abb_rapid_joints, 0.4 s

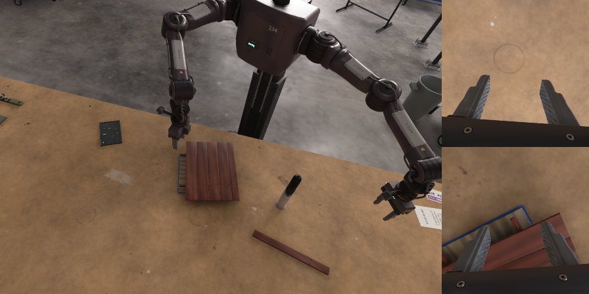R joints 88 14 -109 66 -71 5 37, 560 -80 110, 0 -1 -100, -96 -28 0, 60. L joints 85 74 -108 29 -77 18 4, 337 751 150, 0 0 -100, -70 -72 0, 59. Torso joints 762. Base. Camera 1154 423 1038, -57 -29 -77, -57 81 12
T_ROB_R: MoveAbsJ [87.6,14.2,-109.0,65.9,-71.0,5.3,37.1], vmax, fine, tool0;
T_ROB_R: g_MoveTo 59.9;
T_ROB_L: MoveAbsJ [85.3,74.2,-107.6,29.5,-77.2,18.4,3.5], vmax, fine, tool0;
T_ROB_L: g_MoveTo 58.8;
Set_torso [762.4];
Set_base [0.0,0.0,0.0];

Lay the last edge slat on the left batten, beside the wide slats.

T_ROB_R: MoveAbsJ [87.7,14.2,-108.9,66.3,-71.2,5.1,37.6], vmax, fine, tool0;
T_ROB_L: MoveAbsJ [84.9,73.9,-107.8,28.4,-77.0,19.3,3.0], vmax, fine, tool0;
Set_base [-9.6,20.5,-3.9];
